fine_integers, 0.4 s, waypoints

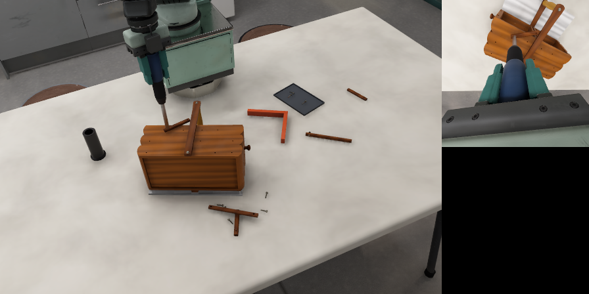R 372 -195 330, 13 -1 -99, -16 99 -3, 34. Camera 1240 -337 920, -67 22 -70, 39 92 -8
37237,-19507,32997,-2495,30018,-240,3399

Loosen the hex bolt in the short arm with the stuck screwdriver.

37217,-19496,33176,-2486,30026,-431,0
